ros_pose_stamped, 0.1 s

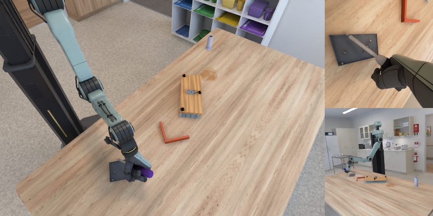R 209 -678 74, -44 -66 -61, 74 12 -66, 0, tips 44 76 123, 27 49 77, 7 48 77, -13 45 70. Base. Camera 229 -986 945, 21 59 -78, 94 -34 0
pose: {position: {x: 0.2085, y: -0.6778, z: 0.0743}, orientation: {x: -0.496, y: -0.748, z: 0.441, w: 0.002}}
gripper: {position: 0.0000}
thumb: {thumb_x: 0.0440, thumb_y: 0.0756, thumb_z: 0.1233}
index: {index_x: 0.0271, index_y: 0.0492, index_z: 0.0774}
middle: {middle_x: 0.0070, middle_y: 0.0482, middle_z: 0.0770}
ring: {ring_x: -0.0133, ring_y: 0.0451, ring_z: 0.0704}
base: {forward: 0.0000, left: 0.0000, turn_left: 0.000}

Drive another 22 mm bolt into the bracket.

pose: {position: {x: 0.2475, y: -0.6586, z: 0.0878}, orientation: {x: -0.488, y: -0.754, z: 0.438, w: -0.040}}
thumb: {thumb_x: 0.0436, thumb_y: 0.0769, thumb_z: 0.1225}
index: {index_x: 0.0275, index_y: 0.0564, index_z: 0.0701}
middle: {middle_x: 0.0070, middle_y: 0.0562, middle_z: 0.0720}
ring: {ring_x: -0.0136, ring_y: 0.0468, ring_z: 0.0683}
